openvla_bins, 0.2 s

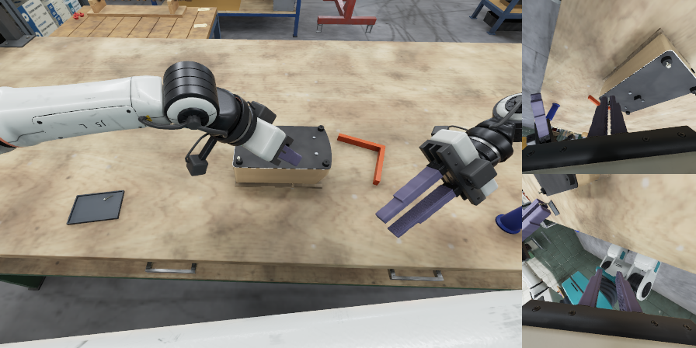R 230 84 415, -72 68 14, 68 67 28, 30. L 64 -34 486, 57 23 79, -65 -46 61, 6. Base. Head -5 55. Camera 1278, 0 -58 -82

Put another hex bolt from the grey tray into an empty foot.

128 128 128 128 128 128 61 156 124 128 152 133 159 0 128 128 128 128 128
